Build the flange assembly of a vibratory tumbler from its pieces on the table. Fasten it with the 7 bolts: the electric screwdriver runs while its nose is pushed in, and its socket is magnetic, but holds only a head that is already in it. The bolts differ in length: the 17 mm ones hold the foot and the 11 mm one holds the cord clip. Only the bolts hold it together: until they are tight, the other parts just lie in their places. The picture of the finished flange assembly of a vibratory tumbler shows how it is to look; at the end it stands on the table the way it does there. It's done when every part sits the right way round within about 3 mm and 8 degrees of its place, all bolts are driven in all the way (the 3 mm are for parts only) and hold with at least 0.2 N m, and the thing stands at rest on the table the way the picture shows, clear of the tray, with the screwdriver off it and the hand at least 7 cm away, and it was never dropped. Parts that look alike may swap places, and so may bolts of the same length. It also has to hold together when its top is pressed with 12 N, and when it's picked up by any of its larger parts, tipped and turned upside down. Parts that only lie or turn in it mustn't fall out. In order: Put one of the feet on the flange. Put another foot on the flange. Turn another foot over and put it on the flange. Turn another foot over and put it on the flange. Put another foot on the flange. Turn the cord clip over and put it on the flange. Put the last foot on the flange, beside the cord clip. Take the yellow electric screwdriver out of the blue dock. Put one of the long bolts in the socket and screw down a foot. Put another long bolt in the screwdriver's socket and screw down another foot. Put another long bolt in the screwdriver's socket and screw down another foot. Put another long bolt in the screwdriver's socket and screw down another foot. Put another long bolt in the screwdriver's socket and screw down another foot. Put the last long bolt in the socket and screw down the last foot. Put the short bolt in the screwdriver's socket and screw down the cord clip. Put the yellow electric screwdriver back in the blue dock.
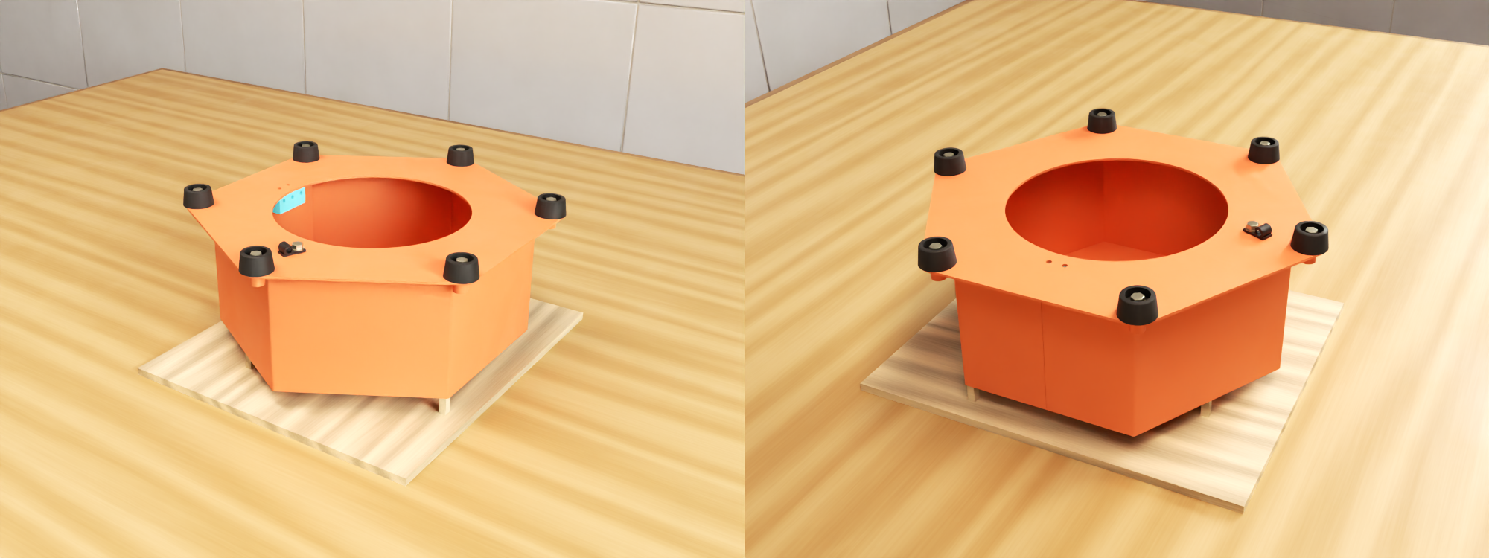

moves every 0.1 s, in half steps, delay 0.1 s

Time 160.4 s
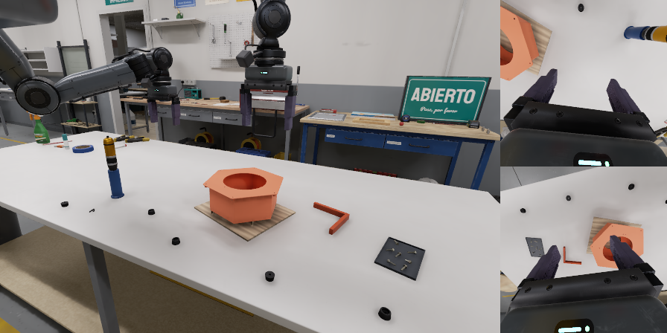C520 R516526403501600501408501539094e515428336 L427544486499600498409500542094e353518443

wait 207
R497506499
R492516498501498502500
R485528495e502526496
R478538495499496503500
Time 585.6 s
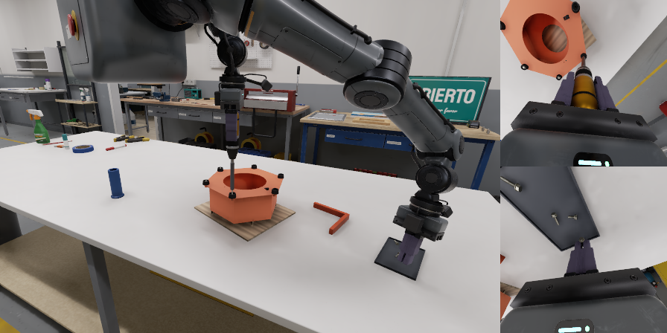C520 R600605385477596486558501418003e559501373 L494542428502600500491500400036e474427482

L500496500
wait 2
L500500500
L502502499
L502504499
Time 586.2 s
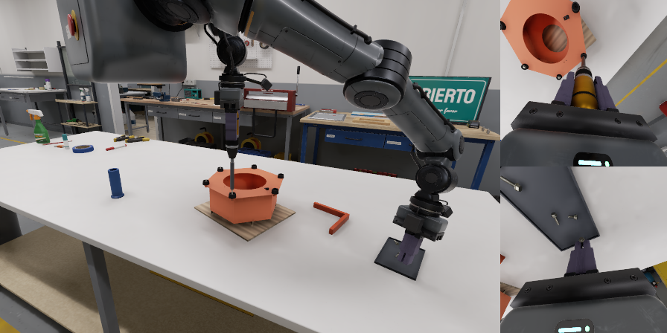C520 R600605385477596486558501418003e559501373 L494542428502600500491500400036e474427483

hold
L500504500
hold
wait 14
L500498500
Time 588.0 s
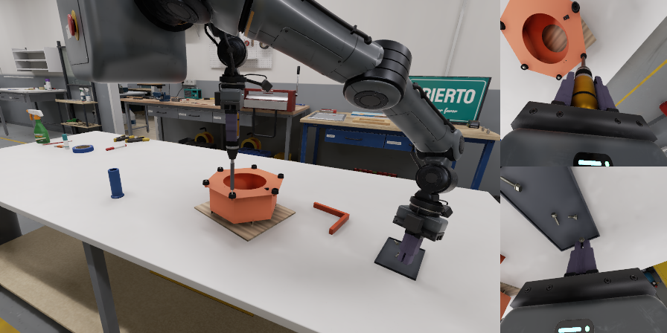C520 R600605385477596486558501418003e559501373 L494543427502600500491500400036e474427482

L500494500
hold
L503496500
hold
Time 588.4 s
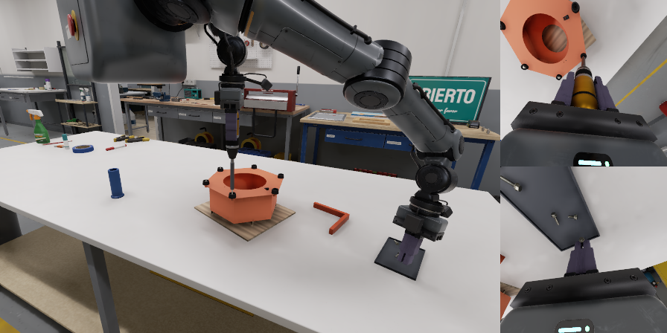C520 R600605385477596486558501418003e559501373 L494542427502600500491500400036e474427482

L500498500
L500500500
L500502500
L500502500
L500502500
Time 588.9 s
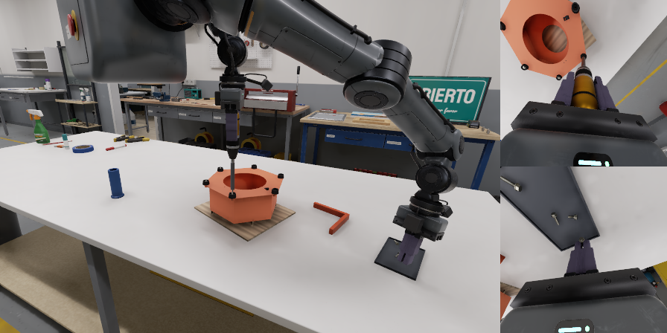C520 R600605385477596486558501418003e559501373 L494543428502600500491500400036e474427482

hold
hold
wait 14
L500500500
L498502501
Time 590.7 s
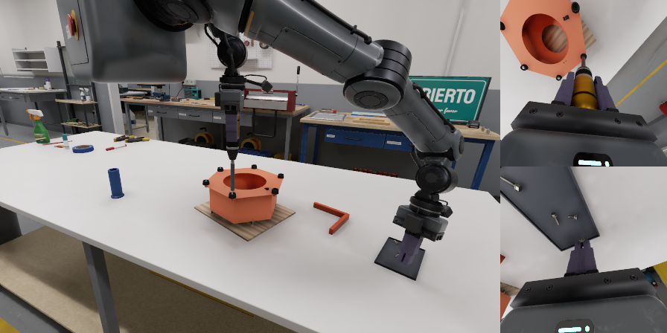C520 R600605385477596486558501418003e559501373 L494543428502600500491500400036e474427482

L498504501
L500506500
L500506500
hold
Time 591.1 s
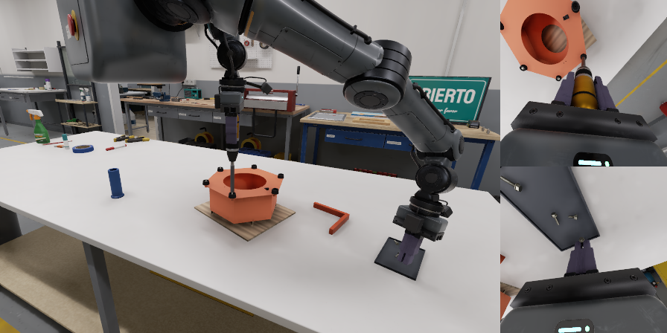C520 R600605385477596486558501418003e559501373 L494545428502600500491500400036e475428482

L500500500
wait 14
L502500499
L503500497
L503500497
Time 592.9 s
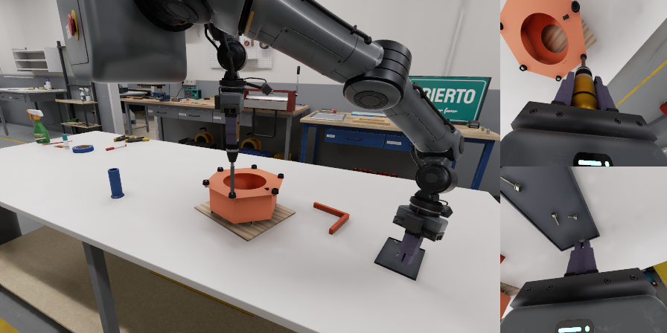C520 R600605385477596486558501418003e559501373 L494545428502600500491500400036e475429482

L503500497
L503500497
hold
hold
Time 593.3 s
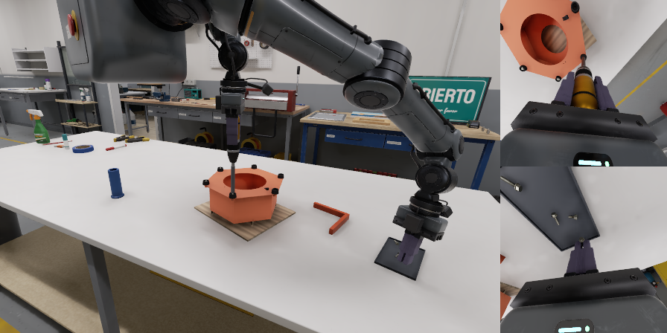C520 R600605385477596486558501418003e559501373 L495545427501600500491500400036e475429481

hold
hold
hold
hold
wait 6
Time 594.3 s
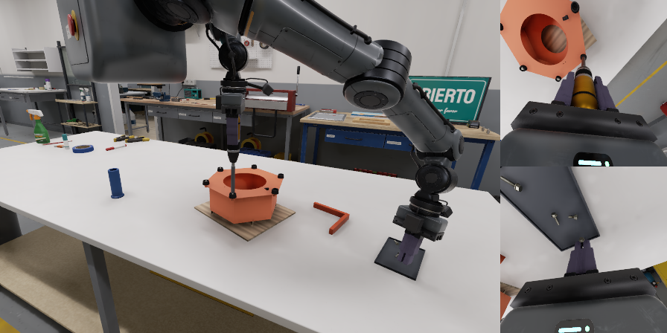C520 R600605385477596486558501418003e559501373 L495545427501600500491500400036e475429481

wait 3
L500500500
L497500503
L497502503
L500502500
L500504500
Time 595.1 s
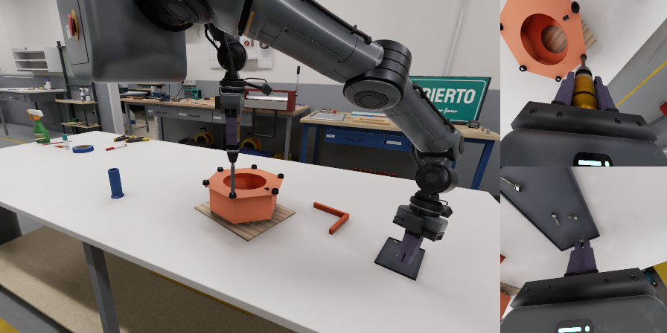C520 R600605385477596486558501418003e559501373 L495545428502600500491500400036e475429482

L500506500
hold
L500506500
hold
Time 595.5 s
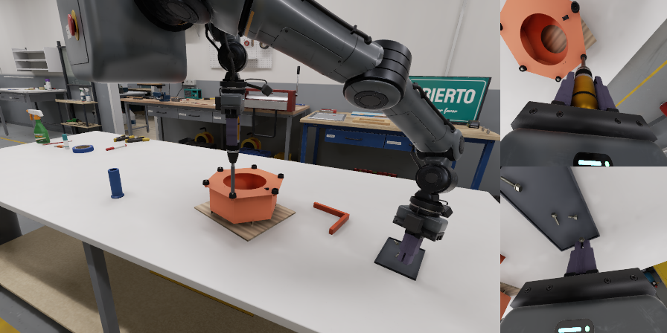C520 R600605385477596486558501418003e559501373 L495545428502600500491500400036e475429482

L500506500
hold
hold
L498506501
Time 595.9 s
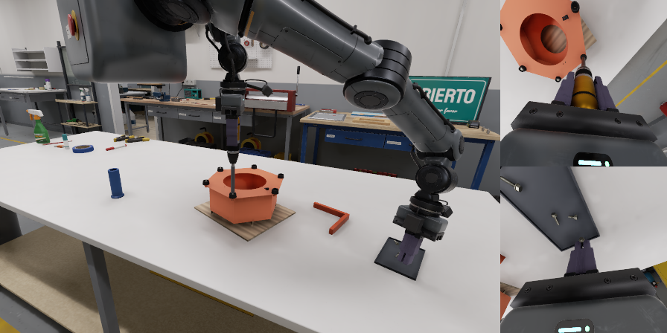C520 R600605385477596486558501418003e559501373 L495546427502600500491500400036e475430482

L500506500
L500506500
L500506500
hold
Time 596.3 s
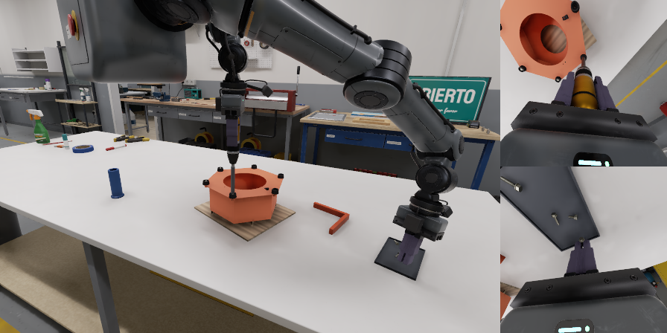C520 R600605385477596486558501418003e559501373 L495546428502600500491500400036e476430482

L497506500
hold
L500506500
R500500500 L500506500
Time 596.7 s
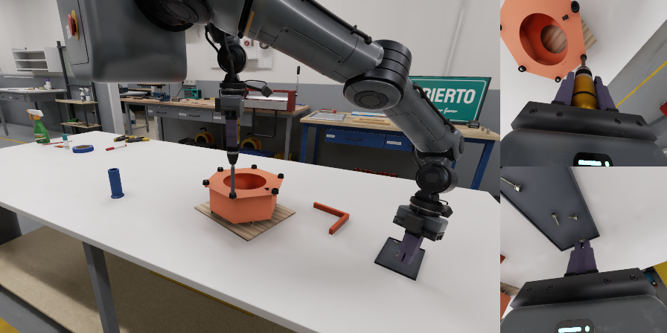C520 R600605385477596486558501418003e559501373 L495546427502600500492500400036e476430482

hold
L498506501
hold
L500506500
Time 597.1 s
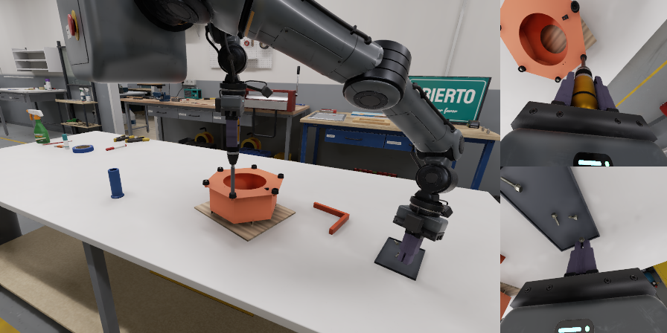C520 R600605385477596486558501418003e559501373 L495547428502600500491500400036e476430482

L500506500
L500508500
hold
hold
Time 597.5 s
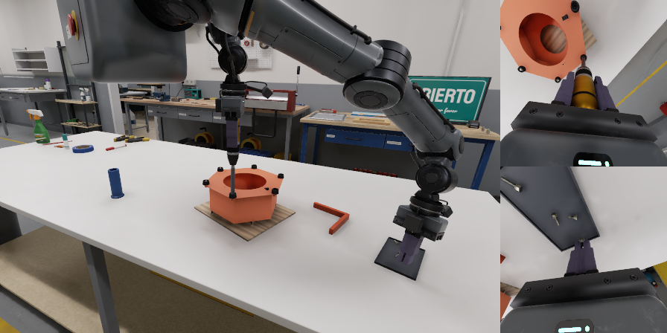C520 R600605385477596486558501418003e559501373 L495547428502600500492500400036e476430482

hold
L500508500
hold
hold
